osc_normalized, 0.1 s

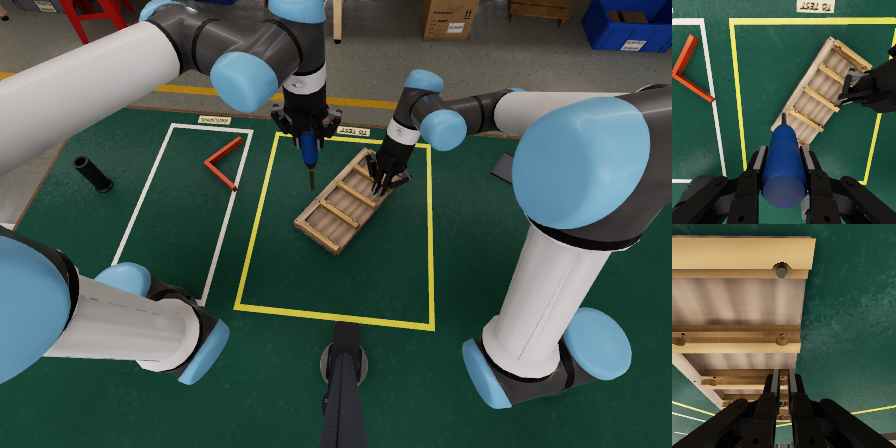R 439 -52 58, -37 23 -90, -53 -85 1, 8. L 398 116 271, 1 1 -100, 0 -100 -1, 35. Camera -96 7 845, 47 5 -88, 11 -99 0

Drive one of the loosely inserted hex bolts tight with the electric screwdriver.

[0.002, 0.000, -0.024, 0.000, 0.000, 0.000, 0.79, -0.009, -0.044, -0.048, 0.000, 0.000, 0.000, 0.53]
